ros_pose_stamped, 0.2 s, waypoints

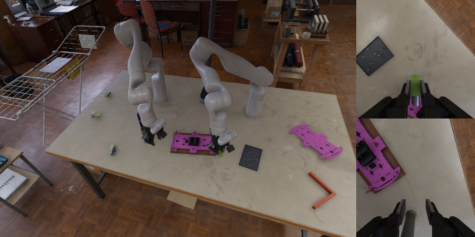R 537 -149 892, -6 3 -100, 93 -37 -7, 41. L 522 187 903, -2 8 -100, 71 -70 -7, 18. Camera 1136 250 1712, -66 -28 -69, -32 94 -8
right_pose: {position: {x: 0.5367, y: -0.1493, z: 0.8924}, orientation: {x: -0.827, y: -0.562, z: 0.018, w: 0.029}}
right_gripper: {position: 0.0415}
left_pose: {position: {x: 0.5225, y: 0.1873, z: 0.9025}, orientation: {x: -0.922, y: -0.385, z: -0.005, w: 0.040}}
left_gripper: {position: 0.0182}

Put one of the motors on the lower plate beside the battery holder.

right_pose: {position: {x: 0.5563, y: -0.1982, z: 0.8914}, orientation: {x: -0.861, y: -0.506, z: 0.023, w: 0.037}}
right_gripper: {position: 0.0374}
left_pose: {position: {x: 0.4988, y: 0.1587, z: 0.8995}, orientation: {x: -0.862, y: -0.506, z: -0.007, w: 0.035}}
left_gripper: {position: 0.0093}
